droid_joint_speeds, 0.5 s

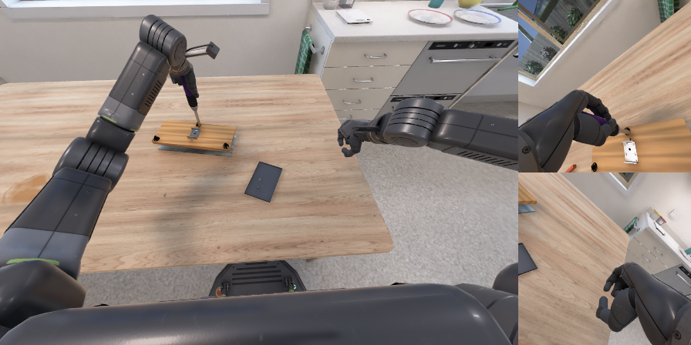R joints 110 73 -112 128 55 -62 65, 440 -287 143, 0 1 -100, 100 0 0, 2, tips 18 34 107, 18 60 108, 7 43 74, -10 40 66, -21 39 60. L joints 73 20 -43 74 27 -91 37, 664 188 199, 0 7 -100, -99 -17 -2, 3, tips 29 -42 120, 23 -58 124, 6 -62 124, -11 -43 56, -22 -42 51. Torso joints 246. Base. Head -3 53. Camera 104 -7 561, 54 -3 -84, -6 -100 0

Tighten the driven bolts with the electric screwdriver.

[0.00, 0.00, 0.00, 0.00, 0.00, 0.00, 0.00, 0.97, 0.000, 0.000, 0.000, 0.000, 0.000, 0.000, 0.000, 0.000, 0.000, 0.000, 0.000, 0.000, 0.000, 0.000, 0.000, 0.00, 0.00, 0.00, 0.00, -0.01, -0.01, 0.01, 1.00, 0.022, -0.003, -0.001, 0.000, 0.000, 0.000, 0.001, -0.006, 0.004, 0.000, 0.000, 0.000, 0.000, 0.000, 0.000, 0.000, 0.000, 0.000, 0.000, 0.00, 0.00]
